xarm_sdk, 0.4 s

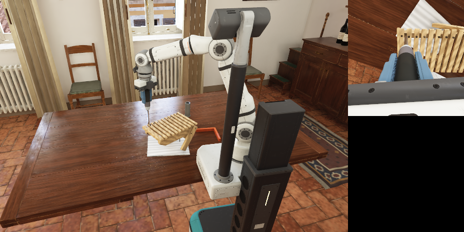R 311 453 330, 0 0 -100, 57 -82 0, 31. Base. Camera -795 508 874, 85 -15 -50, -18 -98 0
arm.set_servo_cartesian([310.7, 453.5, 330.4, -180.0, 0.2, 34.9])
arm.set_gripper_position(239)
base.move(0.0, 0.0, 0.0)

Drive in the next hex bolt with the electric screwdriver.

arm.set_servo_cartesian([312.3, 447.3, 331.1, -180.0, 0.2, 45.3])
arm.set_gripper_position(4)
base.move(-0.1, 0.0, 0.0)
